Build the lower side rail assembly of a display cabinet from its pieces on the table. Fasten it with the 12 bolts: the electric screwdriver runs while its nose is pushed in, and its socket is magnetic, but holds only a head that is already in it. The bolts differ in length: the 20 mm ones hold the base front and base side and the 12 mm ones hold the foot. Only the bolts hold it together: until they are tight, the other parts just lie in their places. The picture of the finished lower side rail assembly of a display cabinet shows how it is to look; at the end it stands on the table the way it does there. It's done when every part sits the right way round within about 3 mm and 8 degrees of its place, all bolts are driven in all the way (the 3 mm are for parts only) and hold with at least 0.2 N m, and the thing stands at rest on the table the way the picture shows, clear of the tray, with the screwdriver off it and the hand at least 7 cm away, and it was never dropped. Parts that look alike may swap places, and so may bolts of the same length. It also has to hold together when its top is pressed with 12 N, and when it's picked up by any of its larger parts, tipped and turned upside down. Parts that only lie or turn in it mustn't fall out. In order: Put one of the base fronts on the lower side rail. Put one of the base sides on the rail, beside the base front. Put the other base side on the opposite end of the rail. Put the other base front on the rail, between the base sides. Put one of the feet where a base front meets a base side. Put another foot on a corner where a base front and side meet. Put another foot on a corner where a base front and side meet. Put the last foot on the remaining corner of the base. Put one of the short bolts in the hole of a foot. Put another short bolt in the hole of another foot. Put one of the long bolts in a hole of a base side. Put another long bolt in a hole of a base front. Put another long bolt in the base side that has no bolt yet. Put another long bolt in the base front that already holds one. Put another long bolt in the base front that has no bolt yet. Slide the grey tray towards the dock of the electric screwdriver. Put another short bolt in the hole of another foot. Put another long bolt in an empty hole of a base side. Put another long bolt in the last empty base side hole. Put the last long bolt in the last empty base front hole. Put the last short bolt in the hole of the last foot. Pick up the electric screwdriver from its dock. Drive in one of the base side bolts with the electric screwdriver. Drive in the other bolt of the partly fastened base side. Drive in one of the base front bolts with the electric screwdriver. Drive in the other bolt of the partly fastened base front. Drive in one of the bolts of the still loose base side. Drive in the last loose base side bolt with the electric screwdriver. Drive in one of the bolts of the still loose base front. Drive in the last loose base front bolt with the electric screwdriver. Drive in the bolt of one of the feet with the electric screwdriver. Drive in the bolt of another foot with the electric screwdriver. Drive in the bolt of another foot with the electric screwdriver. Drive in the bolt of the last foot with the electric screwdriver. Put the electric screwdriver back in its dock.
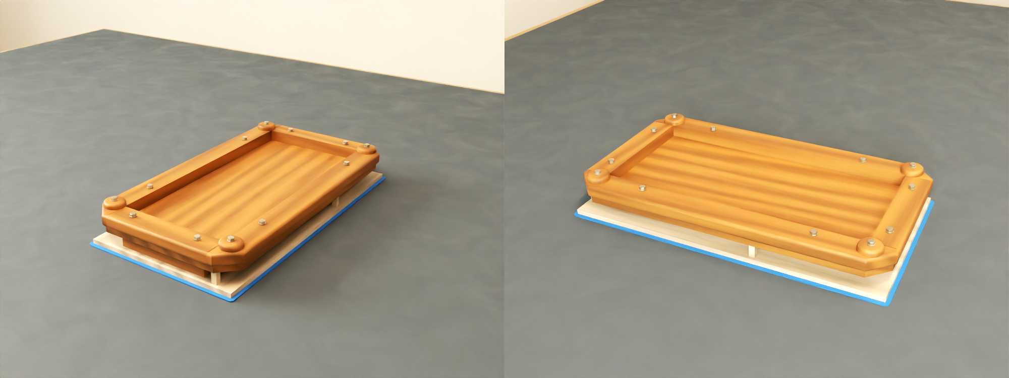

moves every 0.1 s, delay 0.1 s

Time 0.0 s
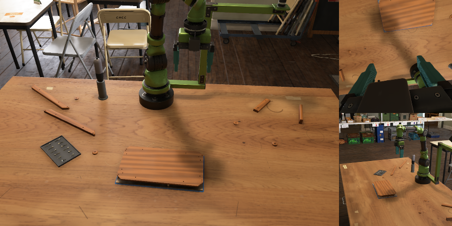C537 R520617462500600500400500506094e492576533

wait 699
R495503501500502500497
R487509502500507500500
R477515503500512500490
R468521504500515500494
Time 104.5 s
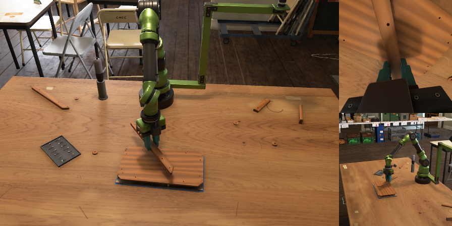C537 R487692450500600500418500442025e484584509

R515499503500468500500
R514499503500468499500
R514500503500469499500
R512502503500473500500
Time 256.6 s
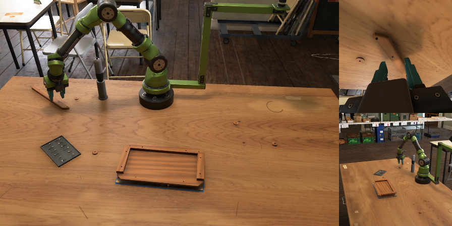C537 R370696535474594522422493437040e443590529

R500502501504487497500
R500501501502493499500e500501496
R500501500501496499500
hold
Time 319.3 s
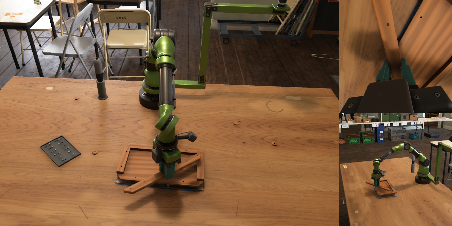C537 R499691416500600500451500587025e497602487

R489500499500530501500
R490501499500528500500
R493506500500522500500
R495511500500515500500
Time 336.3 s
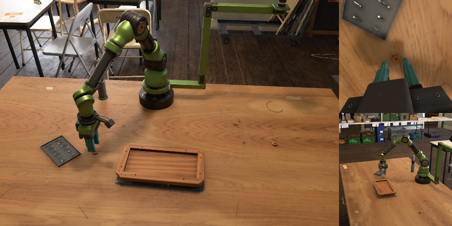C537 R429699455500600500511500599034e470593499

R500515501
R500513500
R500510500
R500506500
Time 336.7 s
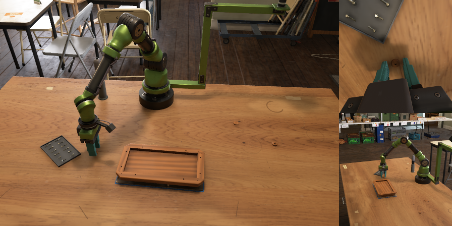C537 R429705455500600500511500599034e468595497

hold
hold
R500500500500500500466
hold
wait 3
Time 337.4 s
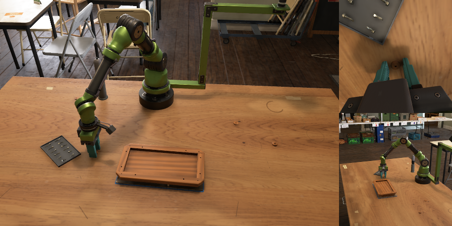C537 R429706455500600500511500599027e468595497

hold
hold
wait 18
R500494500
R501483500
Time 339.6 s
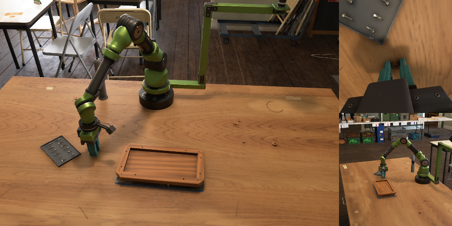C537 R429705455500600500511500599021e468595497

R511478500500495500500
R528480500500487500500
R542483499500482500500
R548486498500479500500
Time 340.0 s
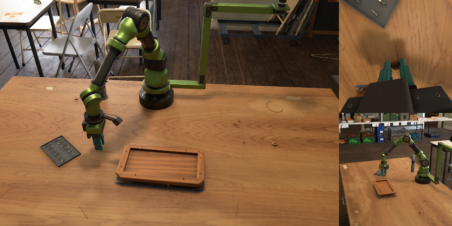C537 R438697455500600499498501600021e472590502

R548488498501479500500
R546489498501480500500
R538494499500484499500
R526504499500489499500
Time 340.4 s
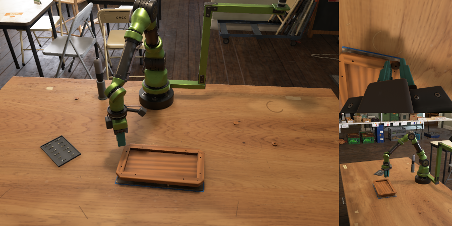C537 R459692455500600500467500594021e481584509

R514509500500494500500
R506509500
R501507500
R499505500
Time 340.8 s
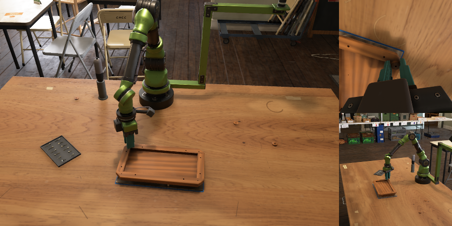C537 R464695455500600500460500592021e483584509

hold
hold
R500500500
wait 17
R501500500
R501501500
R501502500
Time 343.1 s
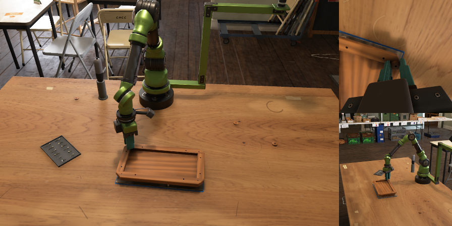C537 R464696455500600499460500592021e482584508

hold
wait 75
R500500500500500500515
R500500500500500500510
hold
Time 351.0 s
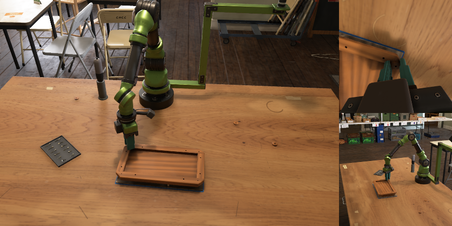C537 R464696455500600499460500592021e483584508

hold
hold
R499494501
R497484503500499499500
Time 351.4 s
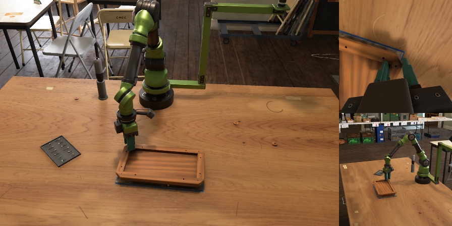C537 R464695455500600500460500592031e483584509

R490483512502498496500
R480492526504497492500
R472500535505496489500
R468503538506496487500
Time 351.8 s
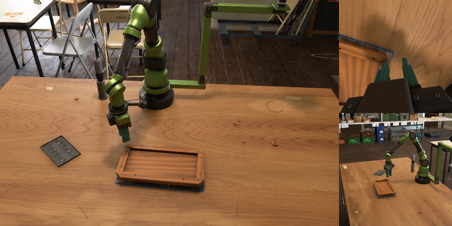C537 R458691463508600504457500590031e479582513

R465503538506496487500
R463503536506495487505
R463504537507495487500
R464504539508495487500
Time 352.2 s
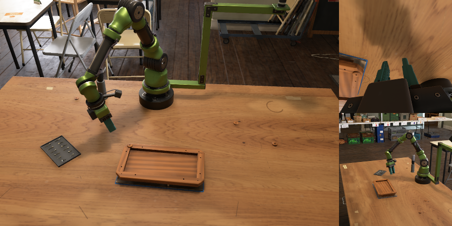C537 R439693481530594516450501587031e464586511

R466503540508495487500
R468503542508495488497
R470503544508495489500
R472502545507495489500
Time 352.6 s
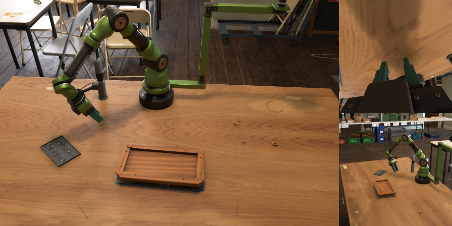C537 R424694500545584530444500583036e450594510

R473501546507496490500
R472501547507496490500
R470502545508495489500
R468502543508495489500
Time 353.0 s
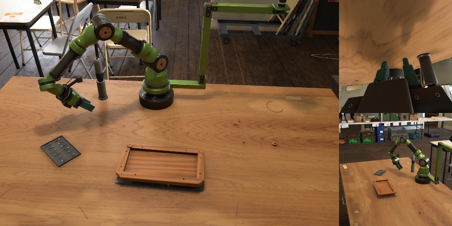C537 R411694520556572542439501579033e437604511

R467501542508495490500e472534501
R467501541509495490500e475539497
R470501538509496490500e478541496
R473501534507496491500e481539499
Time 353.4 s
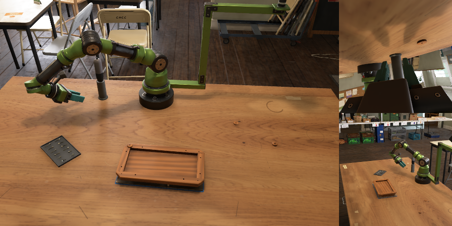C537 R396695538563556554434500575033e425621511

R479500525505496494500
R487500516504498496500e492521500
R493500510502499498500
R496501505501499499500e499508497
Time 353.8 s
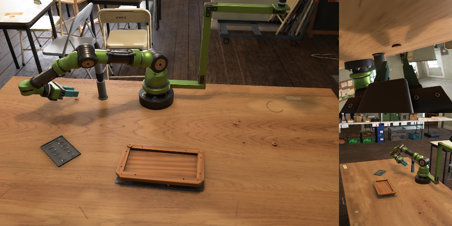C537 R389695546565548559432501573033e421630511

R498500503
hold
hold
hold
hold
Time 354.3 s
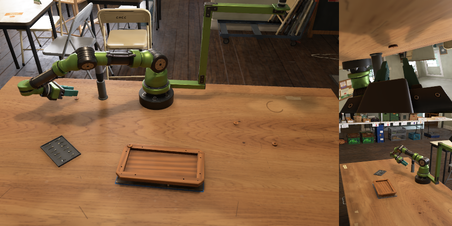C537 R389695547565547560432501573033e421632511

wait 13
R500501500
R501505501
R502510503501499500500
R503513504
R503515503
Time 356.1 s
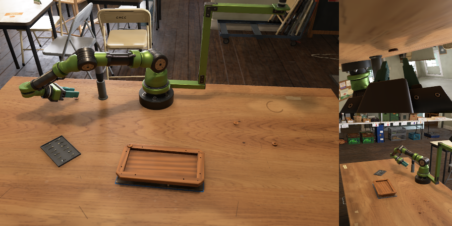C537 R389699548564547561431500572033e420634510

R502513502
R500509501
R500505500
hold
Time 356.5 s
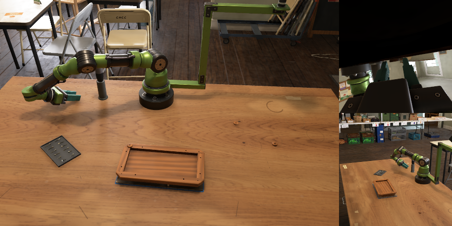C537 R390703548564547561431500572033e420636511

R500500499500500500496
hold
hold
R500500500500500500496
hold
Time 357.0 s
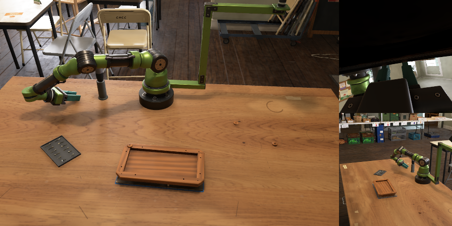C537 R390703548564546561431500572026e420636511

R500500500500500500496
hold
R500501500500500500496
hold
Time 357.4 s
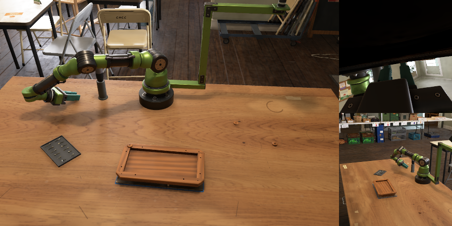C537 R390703548564546561431500572021e420636511

R500500500500500500496
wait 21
R500494500
R501483500
R505481489498498502500
R513487473495496505500
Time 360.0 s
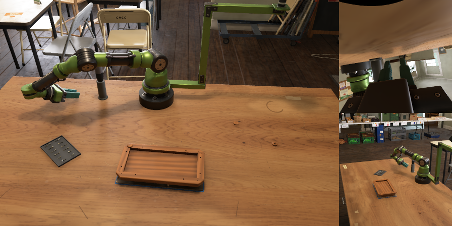C537 R390698548564547561431500572021e420633510

R519493462494494507500
R522497456493493507500
R523498454492493507500
R523498454492494507500
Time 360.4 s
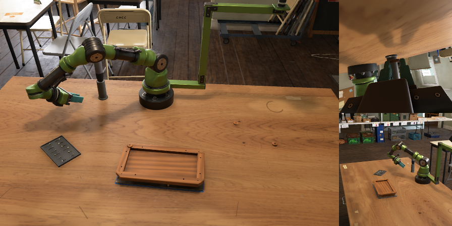C537 R401695528550561561423500564021e435616501

R522498454491494507500
R522498454491493506500e530480488
R522499454491493506500
R522499453491493506500
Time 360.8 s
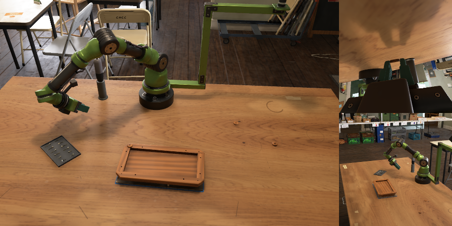C537 R410695510539572557417500556021e445608497

R522498453491493506500
R523497453491493506500
R523497453490493505500
R522497453490493505500
